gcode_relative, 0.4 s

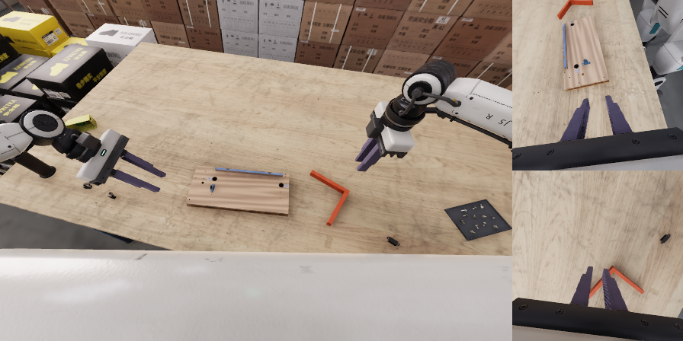R 461 -300 108, 0 0 -100, -100 9 0, 22. L 410 292 76, -3 -58 -82, -99 14 -7, 36. Base. Camera 138 1 591, 52 1 -85, 1 -100 0

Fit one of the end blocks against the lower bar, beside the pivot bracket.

T2 G91 G1 X-12.7 Y95.9 Z-5.1 A30.2 B-4.4 C-4.1 S30.8
